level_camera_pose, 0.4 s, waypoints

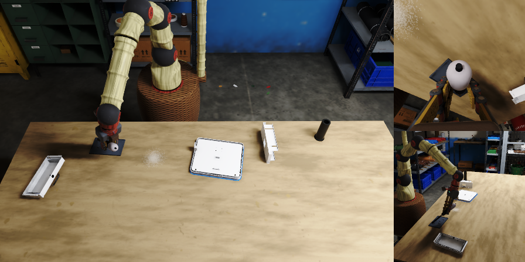R -385 1042 842, -25 94 25, -73 -1 -68, 29. Base. Camera 1893, 0 75 66, 100 0 0
R404761460475594525427499432029 B500500500

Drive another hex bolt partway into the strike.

R404760460475594525427499432000
